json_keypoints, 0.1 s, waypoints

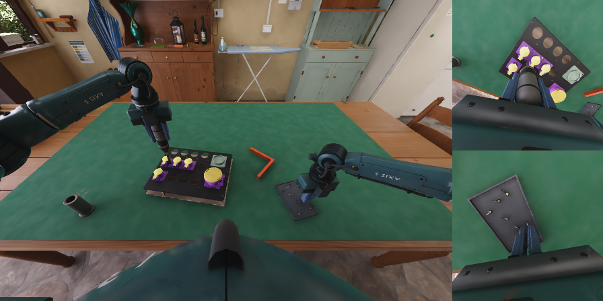R 386 -295 28, -6 -1 -100, 10 -100 1, 6. L 519 228 209, 0 0 -100, 26 -97 0, 35. Base. Head 0 44. Camera 112 0 539, 72 0 -70, 0 -100 0
{"right": {"points": [393.5, -293.3, 148.1, 385.2, -281.9, 28.2, 387.7, -307.5, 28.4]}, "left": {"points": [518.5, 227.3, 328.5, 526.2, 201.1, 208.5, 511.9, 254.1, 208.6]}, "base": [0.0, 0.0, 0.000], "head": [0.001, 0.769]}

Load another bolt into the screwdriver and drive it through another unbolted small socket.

{"right": {"points": [392.6, -293.8, 141.6, 385.1, -281.3, 21.6, 387.6, -309.1, 21.8]}, "left": {"points": [518.1, 227.2, 329.8, 525.0, 205.6, 209.8, 512.8, 249.4, 209.8]}, "base": [0.0, -0.3, 0.000], "head": [0.002, 0.760]}
